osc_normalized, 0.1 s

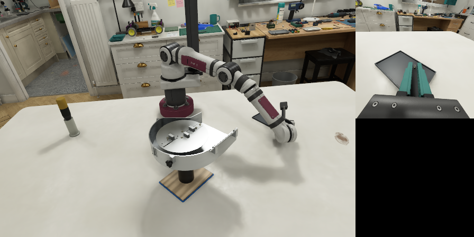R 169 445 18, -88 30 -38, 33 95 0, 12. Camera 993 50 613, -83 -4 -56, 1 100 -9

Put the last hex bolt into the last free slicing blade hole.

[0.000, 0.000, -0.013, 0.000, 0.000, 0.000, 0.70]
